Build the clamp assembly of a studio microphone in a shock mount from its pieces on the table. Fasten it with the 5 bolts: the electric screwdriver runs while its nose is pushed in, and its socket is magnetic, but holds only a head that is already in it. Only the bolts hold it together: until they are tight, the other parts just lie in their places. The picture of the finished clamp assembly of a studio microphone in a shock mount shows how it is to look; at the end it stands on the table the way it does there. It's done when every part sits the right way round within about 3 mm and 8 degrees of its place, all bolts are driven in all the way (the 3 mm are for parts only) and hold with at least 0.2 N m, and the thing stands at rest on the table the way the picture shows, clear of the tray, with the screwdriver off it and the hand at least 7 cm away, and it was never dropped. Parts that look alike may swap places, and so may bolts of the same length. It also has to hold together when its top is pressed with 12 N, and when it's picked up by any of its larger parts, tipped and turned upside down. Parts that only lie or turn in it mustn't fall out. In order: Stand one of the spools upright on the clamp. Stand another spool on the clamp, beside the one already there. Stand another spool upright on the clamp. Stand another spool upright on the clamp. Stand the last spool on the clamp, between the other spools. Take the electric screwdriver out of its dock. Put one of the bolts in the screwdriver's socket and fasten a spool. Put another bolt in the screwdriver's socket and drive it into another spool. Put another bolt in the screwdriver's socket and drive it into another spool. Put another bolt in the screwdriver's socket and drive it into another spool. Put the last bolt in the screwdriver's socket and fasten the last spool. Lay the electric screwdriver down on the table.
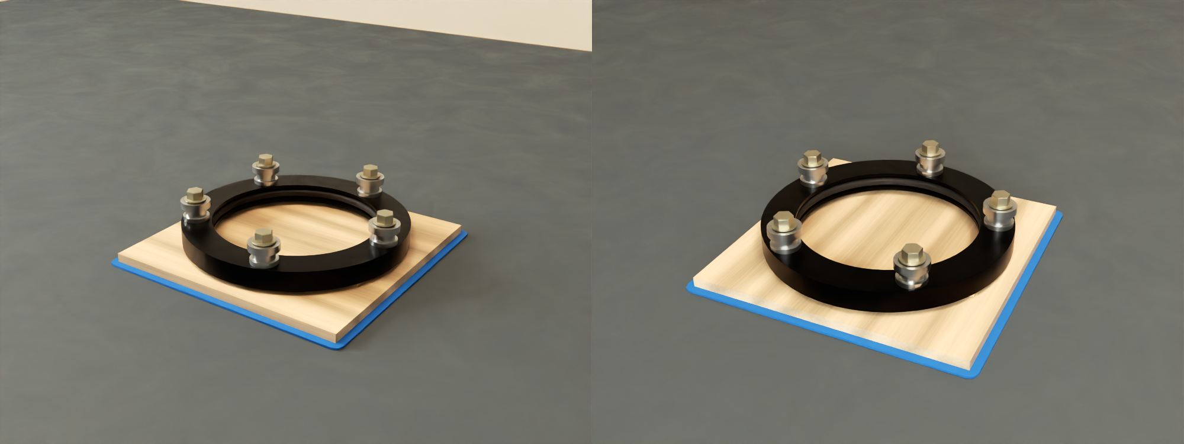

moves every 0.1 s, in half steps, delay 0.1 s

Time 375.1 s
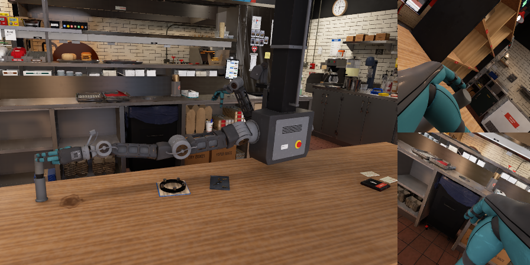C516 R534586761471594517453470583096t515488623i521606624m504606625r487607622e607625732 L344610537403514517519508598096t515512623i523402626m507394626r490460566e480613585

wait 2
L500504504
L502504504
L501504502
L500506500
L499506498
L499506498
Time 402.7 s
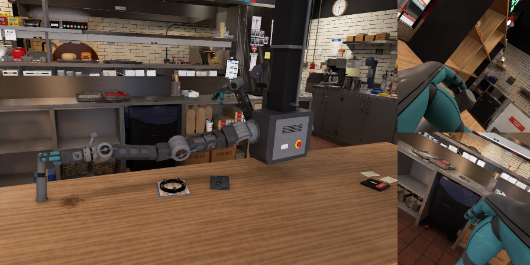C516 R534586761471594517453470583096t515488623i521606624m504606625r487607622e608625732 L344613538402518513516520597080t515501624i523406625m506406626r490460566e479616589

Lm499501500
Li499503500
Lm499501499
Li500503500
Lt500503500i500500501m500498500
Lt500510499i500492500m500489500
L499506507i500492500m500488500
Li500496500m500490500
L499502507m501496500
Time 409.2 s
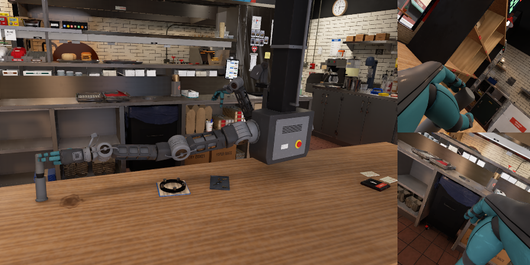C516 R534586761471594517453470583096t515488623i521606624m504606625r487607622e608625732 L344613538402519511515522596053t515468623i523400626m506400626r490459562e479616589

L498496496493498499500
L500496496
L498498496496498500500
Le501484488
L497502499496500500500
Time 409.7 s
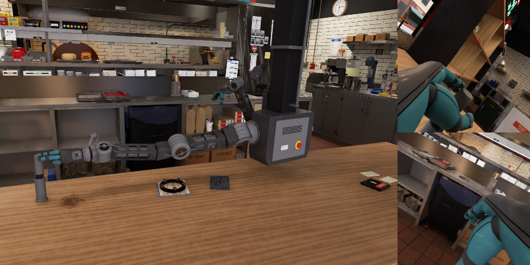C516 R534587761471594517453470583096t515488623i521606624m504606625r487607622e607625732 L344612536402519508513526596053t515468623i523400626m506399626r490459562e479614587

Le502486495
hold
hold
hold
hold
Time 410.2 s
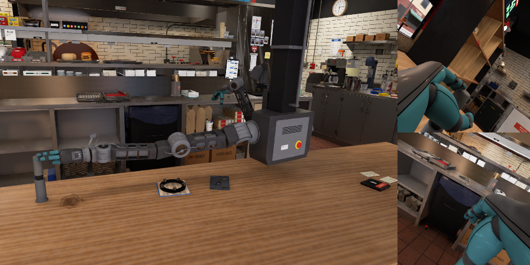C516 R534586761471594517453470583096t515488623i521606624m504606625r487607622e607625732 L344612535402519507513528595054t515468623i524403627m505394625r490459562e479611586

hold
hold
hold
hold
hold
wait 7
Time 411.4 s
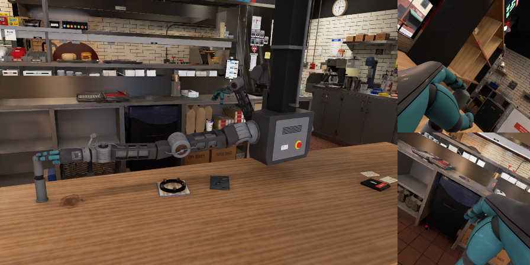C516 R534586761471594517453470583096t515488623i521606624m504606625r487607622e607625732 L344612535402519507512528595054t515468623i524403627m505394625r490459562e479611586

hold
hold
hold
hold
hold
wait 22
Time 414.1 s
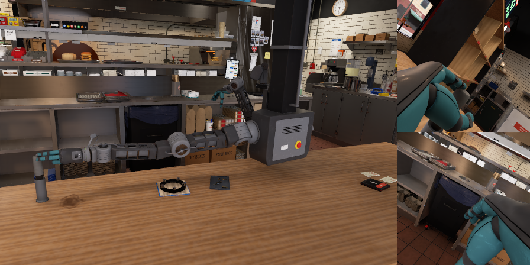C516 R534586761471594517453470583096t515488623i521606624m504606625r487607622e607625732 L344612535402520507513528595055t515468623i524403627m505394625r490459562e479611586

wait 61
L498502505
hold
L499502503
L501500502
L501498502e501506502
L502498499
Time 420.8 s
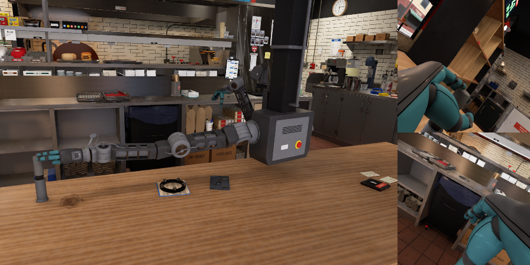C516 R534586761471594517453470583096t515488623i521606624m504606625r487607622e607625732 L345612535402520507513528595054t515468623i524403627m505394625r490459562e479611586

L502500499
L505496496
L505496493t500502500i500498499
L505496493t499516503i500496498m501501500r500501501
L505494493t500534503i500492498m500497500r500501503
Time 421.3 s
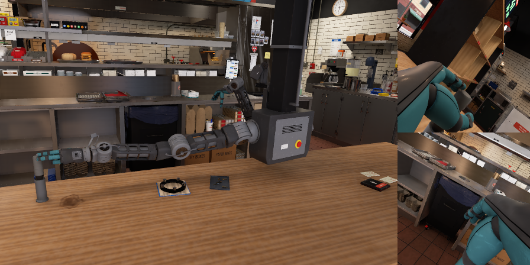C516 R534586761471594517453470583096t515488623i521606624m504606625r487607622e608625732 L345611534402520508513528595053t515469623i523403627m506398626r490459562e479614587

L504492494t501534501i501490497m500495500r500501504
L505490493502500499500t500528497
L508488489504500500500
L510486488507502501500e504516498
L514484489509506500500i500498499
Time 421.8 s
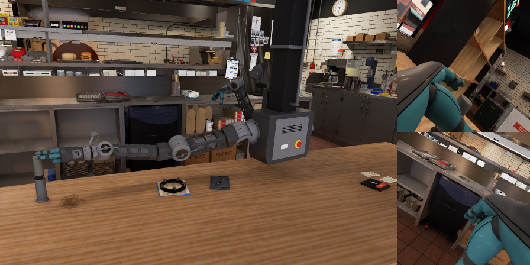C516 R534586761471594517453470583096t515488623i521606624m504606625r487607622e607625732 L347609532402520508513526596096t515510624i524396625m506394626r490460566e479616587

L514482493512510501500
L513478496516514501500
L513478494518514500500
L514480491516512501500
L510486493513510500500
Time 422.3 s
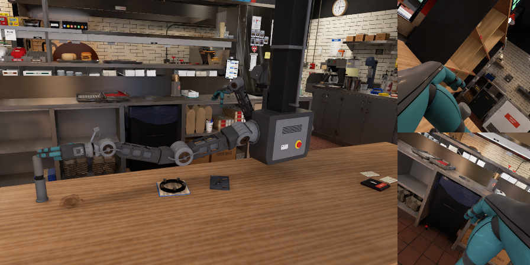C516 R534586761471594517453470583096t515488623i521606624m504606625r487607622e607625732 L351604530403518519522514596096t515512623i524399626m506394626r490460566e482621582

L507490497509508500500
L504492498507504501500
hold
hold
hold
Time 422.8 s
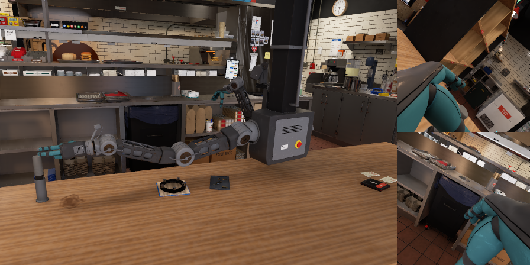C516 R534586761471594517453470583096t515488623i521606624m504606625r487607622e607625732 L352601530405515526528507596096t515512623i524399626m506394626r490460566e483620579

L502500499
hold
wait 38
Lt501502499i500493497m500499499
Lt501509496i499485493m500493496r499499511
Lt500517491i498478487m499489493r498482537
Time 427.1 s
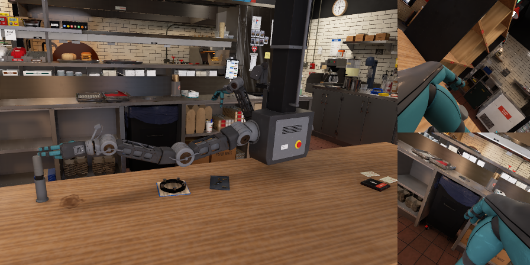C516 R534586761471594517453470583096t515488623i521606624m504606625r487607622e607625732 L353601529405515526527507596096t515513622i523396625m506393625r490460566e483621579

Lt500520486i498476484m498481487r497439546
Lt498514489i499486488m498486490r498421528
Lt500507493i499493492m499489491r500430500
Lt500503496m500494494
Lr500486493
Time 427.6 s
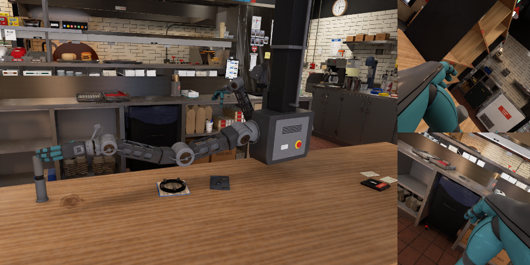C516 R534586761471594517453470583096t515488623i521606624m504606625r487607622e607625732 L353601529405515526527507596096t515535608i521371608m504373611r488377609e483621579

Lr500495497
hold
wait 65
L497498504502502499500
L495494507504504498500
L487488515505506497500
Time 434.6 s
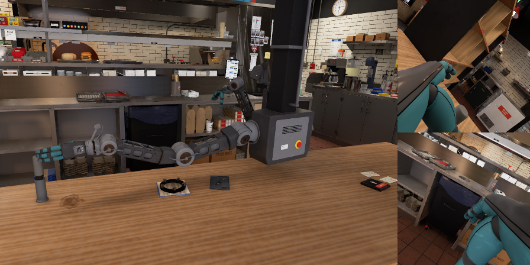C516 R534586761471594517453470583096t515488623i521606624m504606625r487607622e607625732 L352601530405515527528506596096t515536606i521371607m504370608r488369604e483619579

L480486523510506497500
L479486526512506497500
L482490527509506496500
L483494528505506497500
L481498529
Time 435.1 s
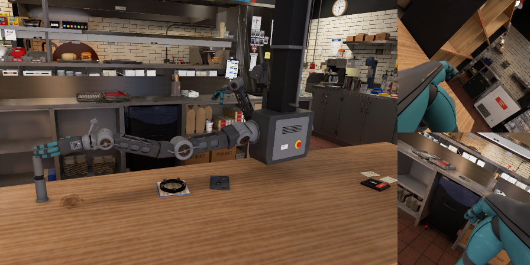C516 R534586761471594517453470583096t515488623i521606624m504606625r487607622e607625732 L348598536407516533533498594096t515536606i521371607m504370608r488369604e482611579

L482502527
L482504527
L485504525
L489502519
L493506512e495476512
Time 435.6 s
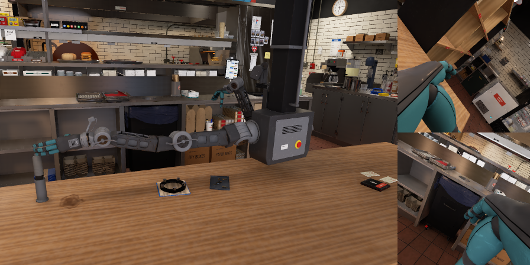C516 R534586761471594517453470583096t515488623i521606624m504606625r487607622e607625732 L343598543407515534534496594096t515536606i521371607m504370608r488369604e480604581

L495508504
L498510501
L500510500
L502506499
L500506500
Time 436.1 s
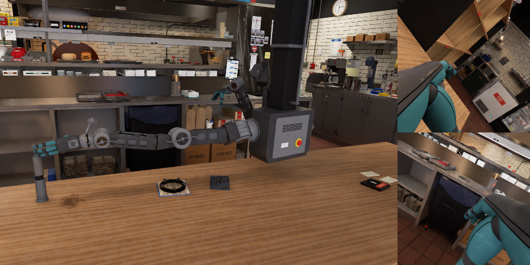C516 R534586761471594517453470583096t515488623i521606624m504606625r487607622e608625732 L342600545407515535535497594096t515536606i521371607m504370608r488369604e480601582

Le501514497
L501504502e501518497
L504504503r498500500
L504502503
L506502504r496501501
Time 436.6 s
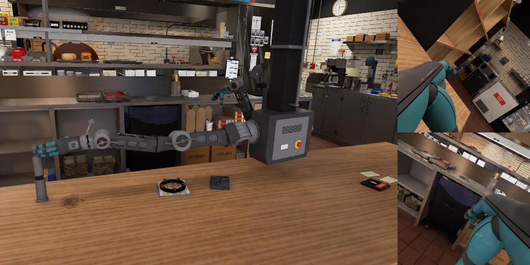C516 R534586761471594517453470583096t515488623i521606624m504606625r487607622e607625732 L342601545407516535535497594096t515536606i521371607m504370608r490369604e480605582

hold
L505504502r497501501
L505502502r496501501
L505504502
L506504499
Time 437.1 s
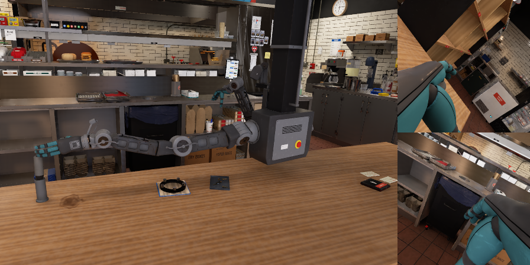C516 R534586761471594517453470583096t515488623i521606624m504606625r487607622e607625732 L344601545407516535535497594096t515536606i521371607m504370608r488369604e481611581

L504500500
L504496503r496501500
L501494502
L500492500
L501490497
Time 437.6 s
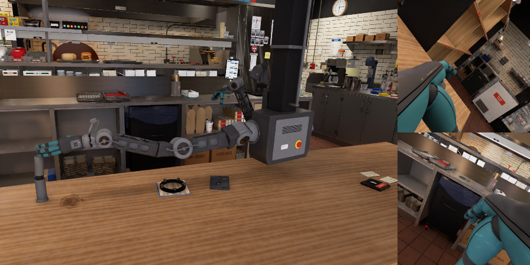C516 R534586761471594517453470583096t515488623i521606624m504606625r487607622e607625732 L344600545408516535535497594096t515536606i521371607m504370608r486369604e481612580

L503490496503498501500r501500500
L504492489504496503500r502499500
L503496483503496505500r503499500
L504496476503494507500
L505498473503492507500
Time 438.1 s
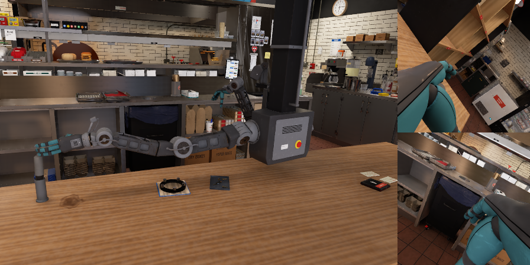C516 R534586761471594517453470583096t515488623i521606624m504606625r487607622e607625732 L345598542406512533532496595096t515536606i521371607m504370608r487369604e481612580

L506502475503492507500
L505508478503492505500
L501514484502494504500
L498520492
L496526497
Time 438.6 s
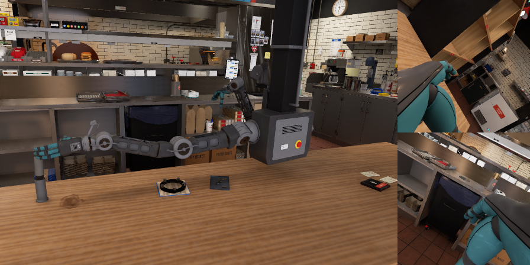C516 R534586761471594517453470583096t515488623i521606624m504606625r487607622e607625732 L346599537404507527527495596096t515536606i521371607m504370608r488369604e481612580

L494532501
L494530501
L496528500
L498526501
L500524500
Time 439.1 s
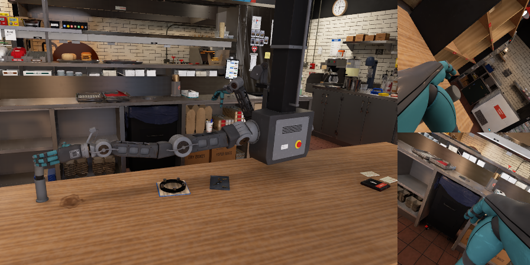C516 R534586761471594517453470583096t515488623i521606624m504606625r487607622e607625732 L345607536404507527527495596096t515536606i521371607m504370608r488369604e481610581

L502524499
L501520497
L499516498
L499510498
L498506501
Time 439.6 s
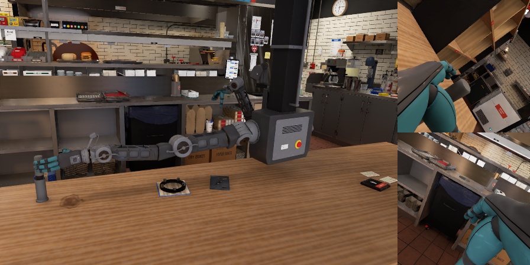C516 R534586761471594517453470583096t515488623i521606624m504606625r487607622e607625732 L345613536404507527527495596096t515536606i521371607m504370608r488369604e481610581

hold
hold
L500502500
hold
hold
L500500500
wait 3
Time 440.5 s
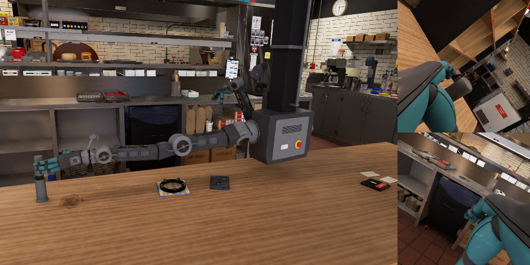C516 R534586761471594517453470583096t515488623i521606624m504606625r487607622e607625732 L345613536404507527526495596096t515536606i521371607m504370608r488369604e480609581

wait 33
Lt500497503i500503503m500503503r500504503
Lt500490509i500512510m500512510r500512510
Lt500489510r500512510
Lt500490508i500511509m500511509r500512509
Lt500493504i500511508m500511508r500513508
Lt500495502i500512507m500512507r500513507
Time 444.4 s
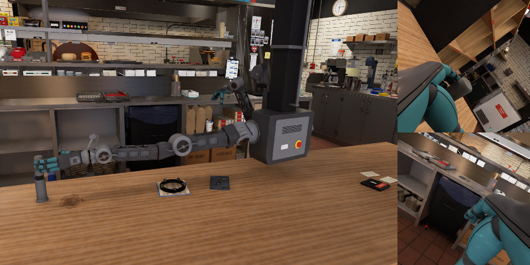C516 R534586761471594517453470583096t515488623i521606624m504606625r487607622e607625732 L345613536404507527526495596096t515524617i521383618m504383619r488383616e480609581

Lt500496502i500512505m500499498r500499499
Lt500496502i500502500
Lt500493504
Lt500492504
Lt500489504
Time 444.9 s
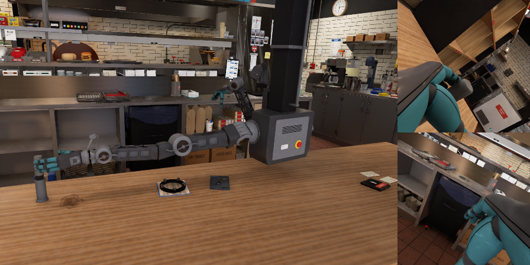C516 R534586761471594517453470583096t515488623i521606624m504606625r487607622e607625732 L345613536404507527526495596096t515516621i521386620m504383618r488383616e480609581

Lt500488502i500503501
Lt500490501
Lt500496500
Lt500503500i500502501
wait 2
Lt500499500
hold
Lt500499500
hold
Lt500501500
hold
Lt500508497i500505502r500501501
Lt500500499i500509504m500502501r500502501
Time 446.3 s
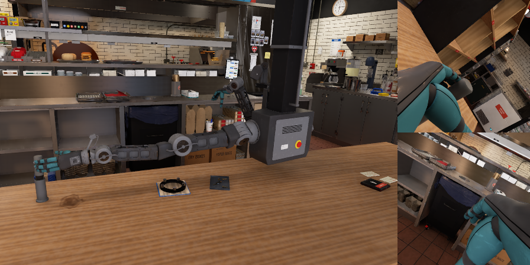C516 R534586761471594517453470583096t515488623i521606624m504606625r487607622e607625732 L345613536404507527526495596096t515506624i521385620m504383618r488383616e480609581

Lt500491501i500513504m500505501r500504501
Lt500486502i500514504m500505501r500504502
Lr500502501
Lt500495501
Lr500502501
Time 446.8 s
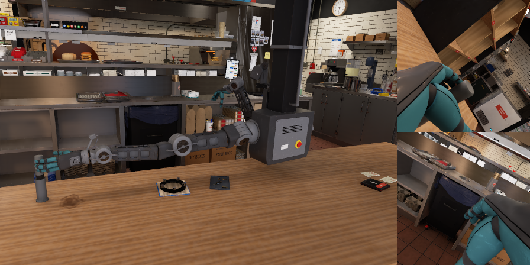C516 R534586761471594517453470583096t515488623i521606624m504606625r487607622e607625732 L345613536404507527526495596091t515496625i521392622m504388619r488387618e480609581

hold
hold
Lt500496501i499513505m500508505r500502501
Lt500492502i499516506
Lt500491502i499516505m500508504
Lt500492501i499515504m500508503r500501501
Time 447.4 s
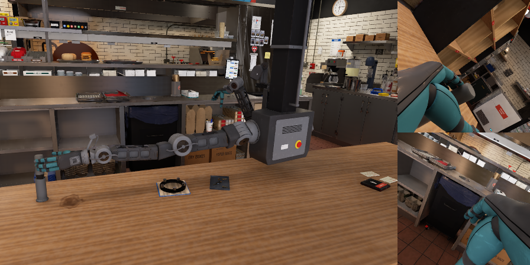C516 R534586761471594517453470583096t515488623i521606624m504606625r487607622e607625732 L345613536404507527526495596079t515490627i521397625m504394624r488390619e480609581

Lt501493499i500514502m500507502
Lr500501501
Lr500502501
Lt500497499i499510500m500503500r500503501
Lt500485495i499522497m500516498
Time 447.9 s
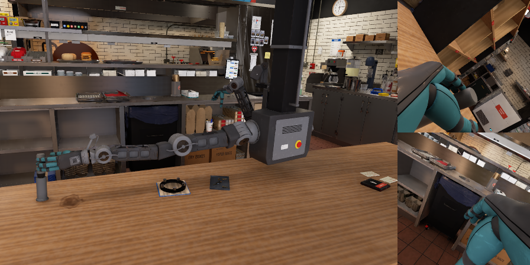C516 R534586761471594517453470583096t515488623i521606624m504606625r487607622e607625732 L345613536404507527526495596062t516482626i522407627m505401626r488391620e480609581

Lm500515499r500502501
Li499517497m500512499r500505501
Lt500491497i500514498m500510499
hold
Lt501491498r500503501
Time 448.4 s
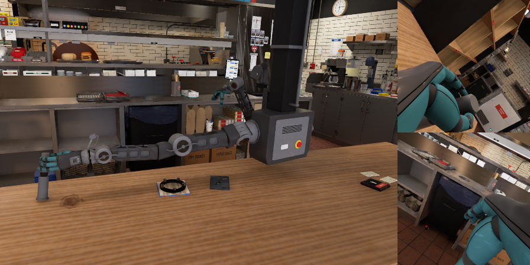C516 R534586761471594517453470583096t515488623i521606624m504606625r487607622e607625732 L345613536404507527526495596032t515469622i521425625m505419625r488397622e480609581

Lt502490498i499511499
Lt502489497
Lt502488497m499506500
Li499512498
hold
hold
Lm500506499
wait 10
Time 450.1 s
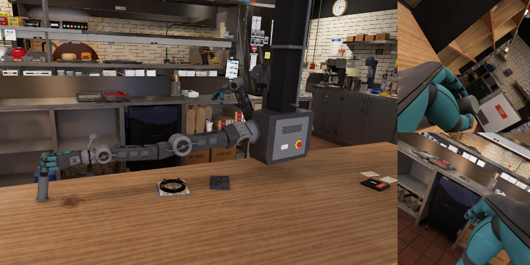C516 R534586761471594517453470583096t515488623i521606624m504606625r487607622e607625732 L345613536404507527526495596032t515469623i521426625m504419626r488400623e480609581

Lt503488496
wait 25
L500502500500498500500
L501502497
L503502496498496501500t503488497e502512499
L505502496497496499500
